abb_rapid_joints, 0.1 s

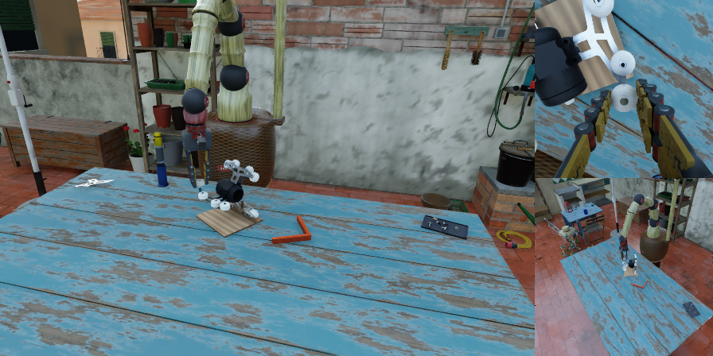R joints -3 11 41 100 0 29 146, 512 29 152, -1 -1 -100, 61 -79 0, 32. Torso joints 273. Base. Camera 1550 519 664, -89 -21 -41, -24 97 2
MoveAbsJ [-3.3,10.5,40.5,99.8,0.2,29.0,146.2], vmax, fine, tool0;
g_MoveTo 31.8;
Set_torso [273.3];
Set_base [0.0,0.0,0.0];

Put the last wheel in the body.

MoveAbsJ [-3.4,10.7,40.7,99.7,0.1,28.7,146.3], vmax, fine, tool0;
g_MoveTo 28.1;
